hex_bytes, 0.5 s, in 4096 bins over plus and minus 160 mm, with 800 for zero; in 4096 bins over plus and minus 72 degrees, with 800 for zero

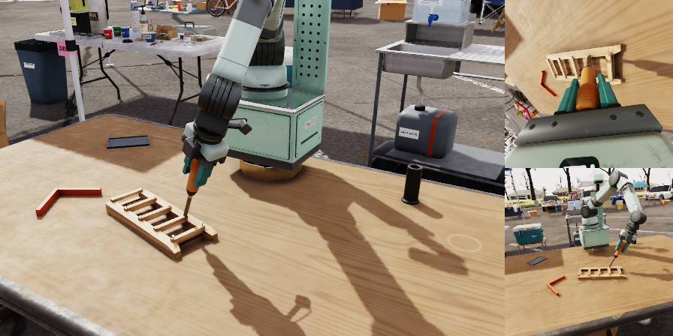R -129 443 975, -30 89 34, 62 45 -65, 34. Camera 616, 0 40 92, 100 0 0

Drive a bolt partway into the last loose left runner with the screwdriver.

8087716CF6C07DB80EFFF
